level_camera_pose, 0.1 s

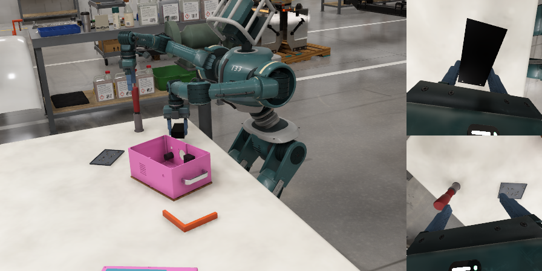R -350 565 2051, 1 100 0, 1 0 -100, 110. L -149 764 1941, 0 100 0, 100 0 -10, 58. Base. Camera 833, -2 38 93, 100 5 0
R413641763501600500501500400110 L463691735500600500600500490058 B500500500

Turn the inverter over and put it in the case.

R413641761503600497497497400077 L462689734498600504600502494048
